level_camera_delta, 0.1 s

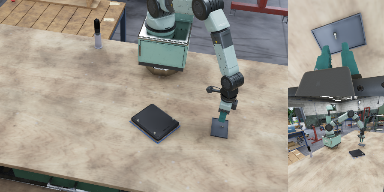R 401 1181 1096, 0 100 0, -35 0 -94, 22. Camera 1249, 2 69 72, 100 -3 0

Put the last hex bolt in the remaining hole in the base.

R506506500499502501500
